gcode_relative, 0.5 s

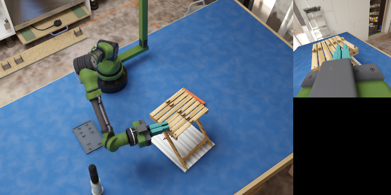R 477 -25 224, 28 96 2, 96 -28 -3, 6. Camera 1139 -574 1605, -48 33 -81, 57 82 0

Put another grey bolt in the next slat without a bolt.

G91 G1 X0.0 Y0.0 Z-2.8 A0.0 B0.0 C0.0 S0.0
